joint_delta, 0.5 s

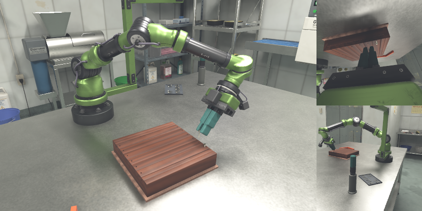R joints -14 60 35 61 -99 124 104, 471 149 89, -6 -63 -77, 99 -13 3, 6. Camera 847 -312 432, -72 56 -41, 62 78 -2

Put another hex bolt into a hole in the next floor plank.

R500516499495503491507494
